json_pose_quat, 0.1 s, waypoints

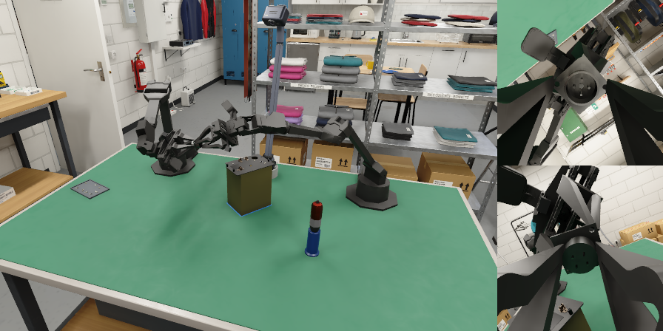R 427 -158 1071, 2 98 20, 94 5 -33, 24. L 425 -127 1080, 16 -91 -39, 76 -14 63, 42. Camera 1341 318 1507, -85 -26 -45, -29 96 0
{"right": {"position": [0.427, -0.158, 1.071], "rotation": [0.631, -0.519, -0.358, -0.453], "gripper": 0.024}, "left": {"position": [0.425, -0.127, 1.080], "rotation": [0.525, 0.733, 0.394, -0.176], "gripper": 0.042}}

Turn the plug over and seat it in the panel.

{"right": {"rotation": [0.630, -0.520, -0.358, -0.452], "gripper": 0.019}, "left": {"position": [0.425, -0.127, 1.082], "rotation": [0.526, 0.734, 0.393, -0.173], "gripper": 0.015}}
